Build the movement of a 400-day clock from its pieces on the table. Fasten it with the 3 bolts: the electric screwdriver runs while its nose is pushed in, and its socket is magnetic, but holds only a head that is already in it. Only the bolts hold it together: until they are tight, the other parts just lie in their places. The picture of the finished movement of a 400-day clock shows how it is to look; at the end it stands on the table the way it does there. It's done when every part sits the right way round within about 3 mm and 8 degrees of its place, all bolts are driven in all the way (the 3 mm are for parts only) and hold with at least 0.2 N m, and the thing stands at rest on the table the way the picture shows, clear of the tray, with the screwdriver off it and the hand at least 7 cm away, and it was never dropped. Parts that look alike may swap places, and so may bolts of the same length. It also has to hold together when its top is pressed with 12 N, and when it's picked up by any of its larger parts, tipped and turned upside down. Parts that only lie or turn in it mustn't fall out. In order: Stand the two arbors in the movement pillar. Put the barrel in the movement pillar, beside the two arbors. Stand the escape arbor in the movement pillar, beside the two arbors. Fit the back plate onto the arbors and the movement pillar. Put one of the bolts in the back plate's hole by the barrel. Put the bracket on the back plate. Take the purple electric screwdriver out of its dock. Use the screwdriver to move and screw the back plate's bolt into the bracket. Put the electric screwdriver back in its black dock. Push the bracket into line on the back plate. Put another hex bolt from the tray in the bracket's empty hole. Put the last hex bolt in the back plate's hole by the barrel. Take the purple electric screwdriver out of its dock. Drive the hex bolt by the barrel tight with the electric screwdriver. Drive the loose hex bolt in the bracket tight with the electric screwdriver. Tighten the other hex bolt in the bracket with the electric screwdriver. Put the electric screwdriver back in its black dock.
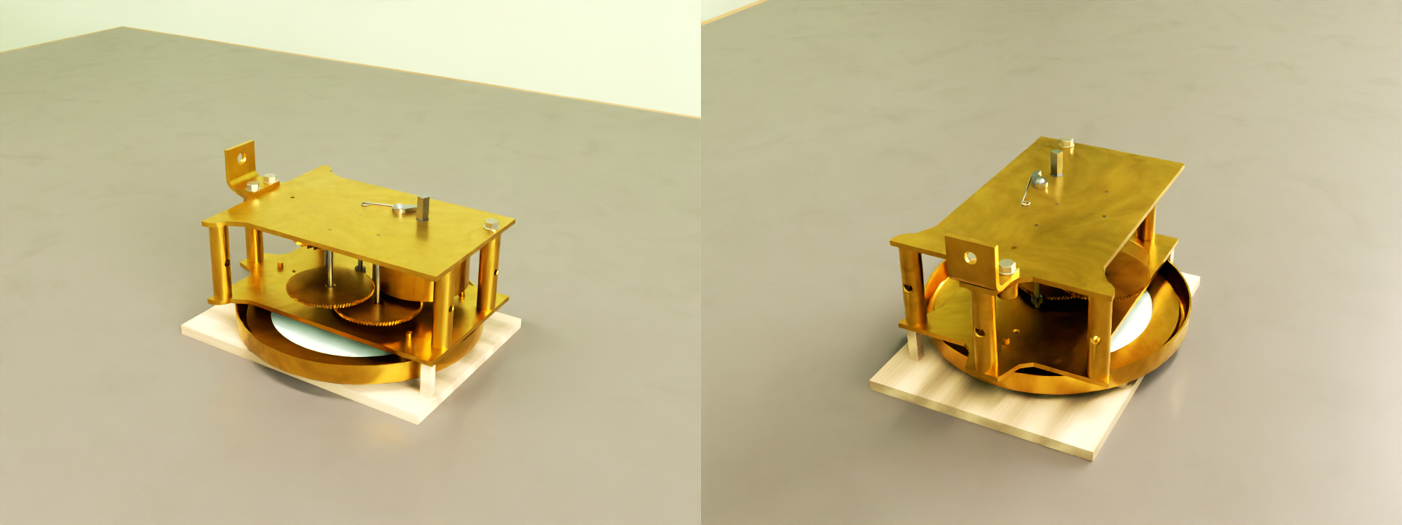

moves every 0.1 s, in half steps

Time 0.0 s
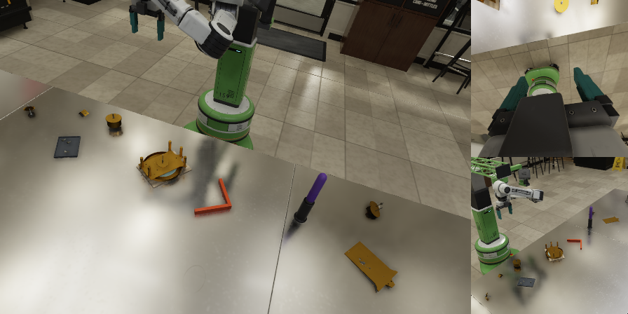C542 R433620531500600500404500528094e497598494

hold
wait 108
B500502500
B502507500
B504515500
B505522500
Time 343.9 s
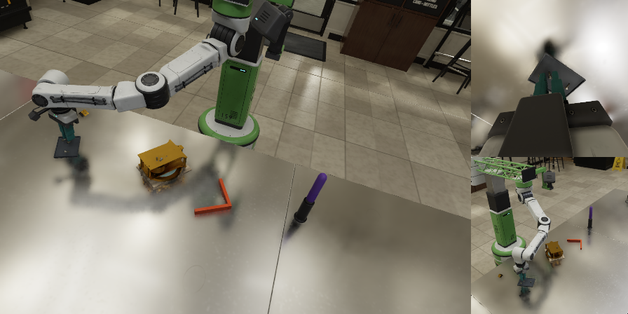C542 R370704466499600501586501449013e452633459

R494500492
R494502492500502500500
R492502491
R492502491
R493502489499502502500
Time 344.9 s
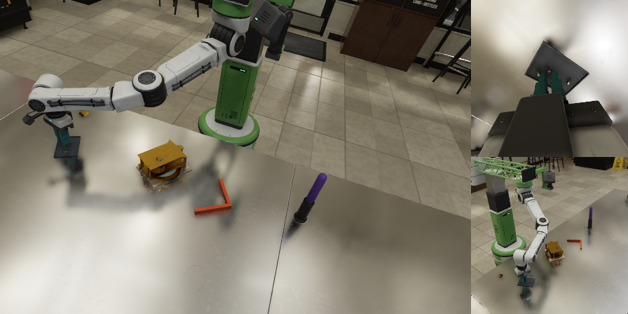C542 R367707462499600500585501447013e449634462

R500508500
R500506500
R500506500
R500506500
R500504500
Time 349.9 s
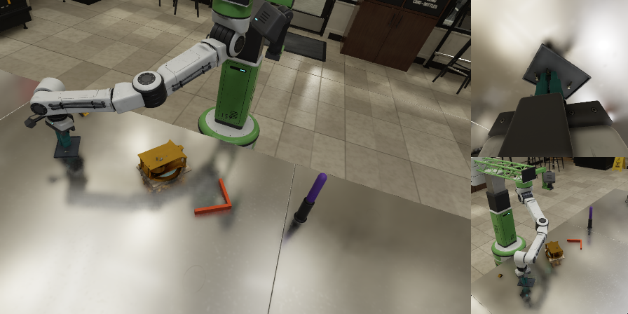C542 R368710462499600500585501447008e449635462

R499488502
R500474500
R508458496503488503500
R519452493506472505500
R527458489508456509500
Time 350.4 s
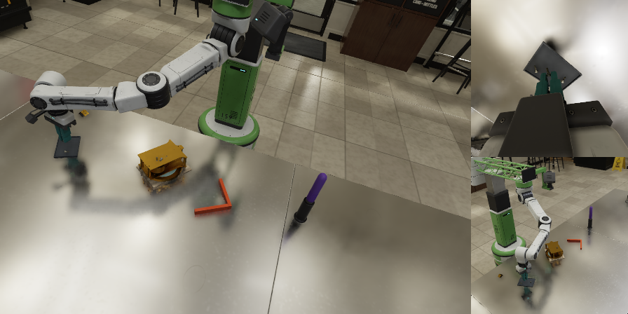C542 R370701461496600503591505459008e453632458

R534468487512446510500
R539478485515440510500e568508460
R539480485515438510500
R537484487516438509500
R539486488520438507500
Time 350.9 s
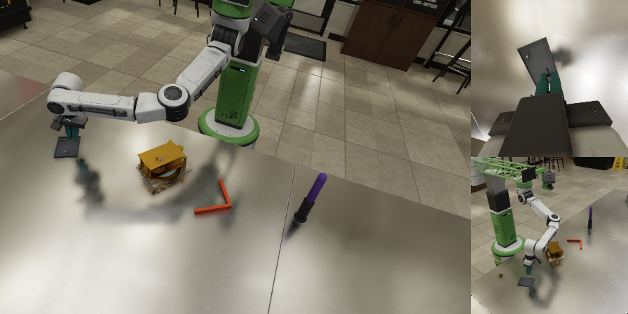C542 R380695457483598510598515515008e470635448

R540490487523438507500
R539490485523440507500e568524484
R539490485525440505500
R539490485526440504500
R539492485527440502500
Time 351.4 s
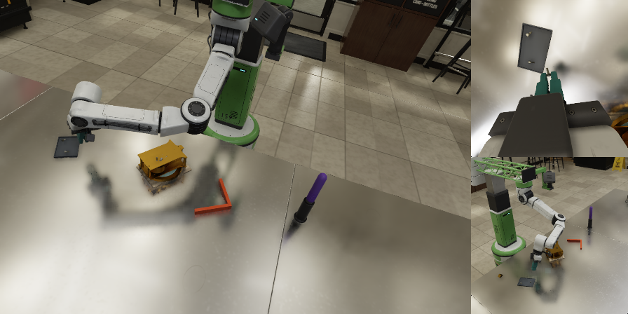C542 R390693453470594519573510567008e488642445

R539492485528442500500
R539492485530444499500
R539494485531444500500e559528508
R539494485533444499500
R540490484535444498500
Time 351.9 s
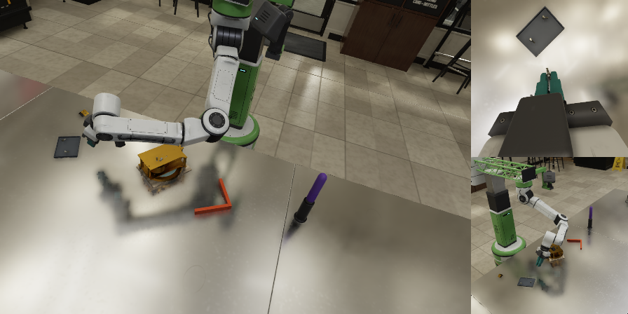C542 R401691449459587526530486594008e504651446

R539492485537446497500
R540492487538448495500
R540492487539448494500e548526517
R539490485539448494500
R540492487542450494500
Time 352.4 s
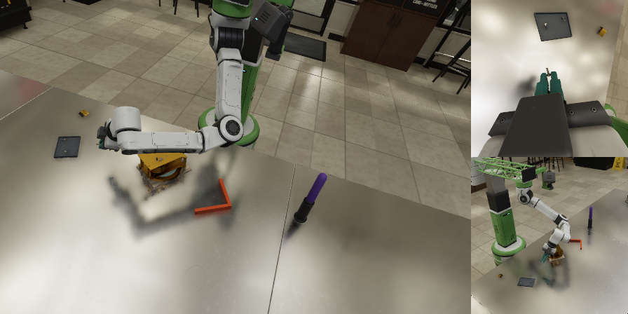C542 R411689445448579533483453586008e517659451

R540490487542452494500
R542490488543454492500
R540490487545456491500
R539490485546456489500e533516520
R539490485549456489500
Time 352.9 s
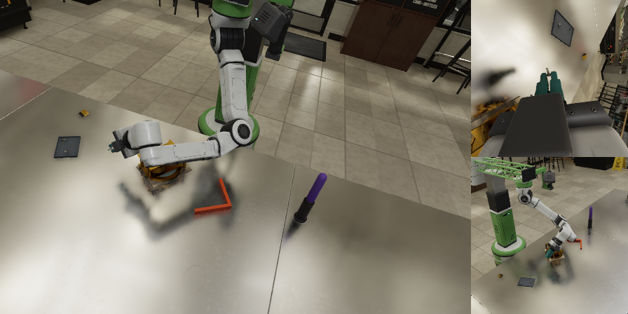C542 R422686442439569539448428546008e526666457

R539490485549458489500
R539490485550460487500
R539490485550462487500
R539492485553464487500e524510518
R539492485553464487500
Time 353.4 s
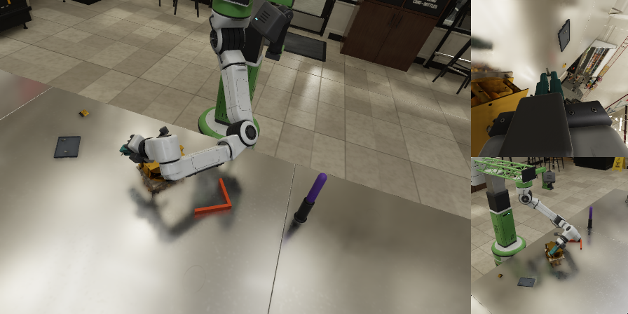C542 R432684438431556545433427488008e533670463

R540490487553466484500
R540490487554468486500
R540490487555470484500
R541492485555472484500e519502511
R541490485557474483500
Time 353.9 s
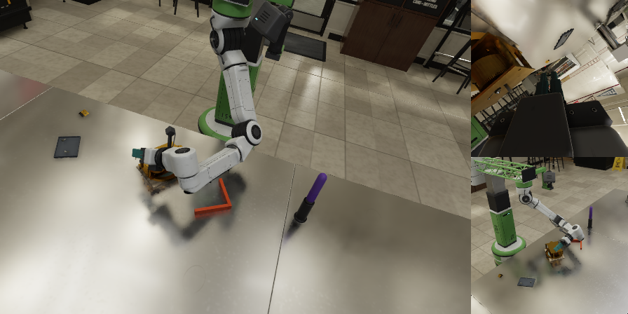C542 R443681434424543550435456439008e538672467

R543492484557476483500
R540492487554478483500
R534496487547482485500
R527502489539486488500
R516510493525490492500
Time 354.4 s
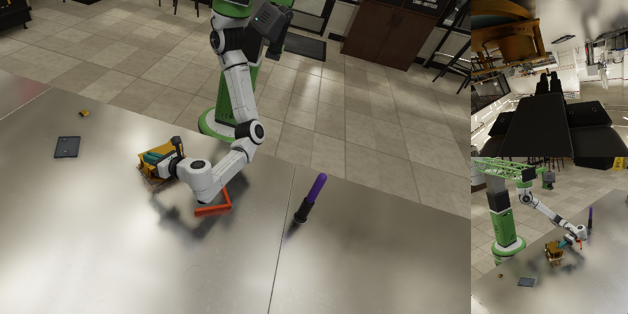C542 R452681430421531552444496417008e541672469

R507516498511496496500
R502512501
R499506502
hold
hold
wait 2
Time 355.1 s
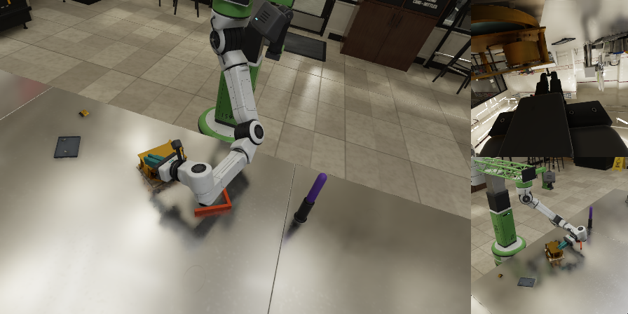C542 R452683430421531553444499417008e541673470

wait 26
R500502500
R498504499503500500500
R498508499
R498508499500500500500e503496497
R500506500
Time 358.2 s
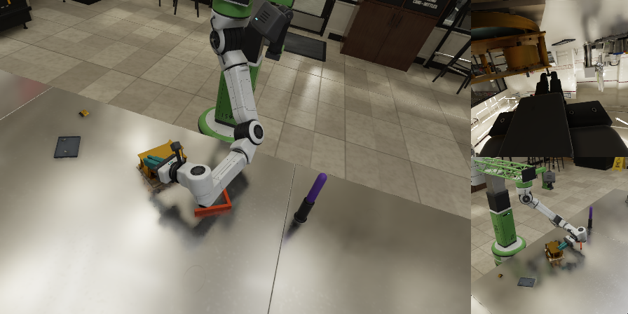C542 R452684430421530553444499417008e540673470

R500504500
hold
R500502500
R500502500
R500504500
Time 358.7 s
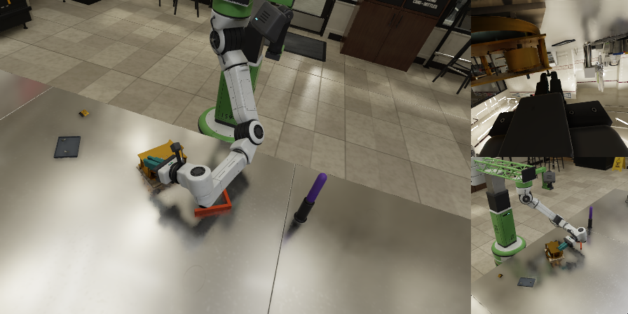C542 R452685430421530553444499417008e541673470

hold
R500502500
R500502500
R499504502
hold
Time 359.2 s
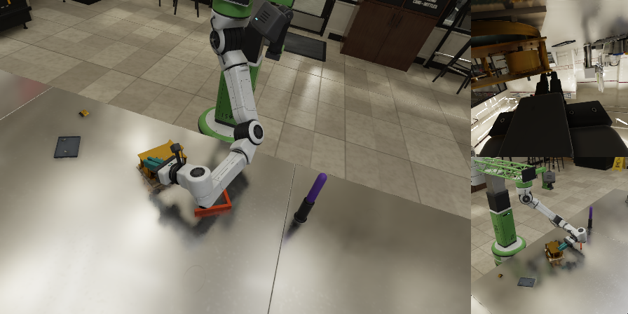C542 R452686430421530553444499417008e540673470

R500502500
R500502500
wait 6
R500500500500500500514
R500500500500500500508
hold
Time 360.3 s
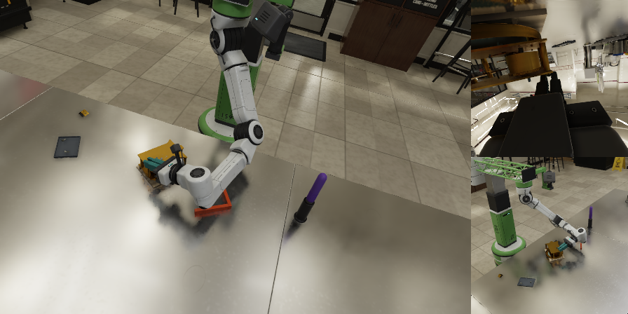C542 R452687430421530553444499417008e540673470

hold
hold
hold
hold
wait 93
R500490500
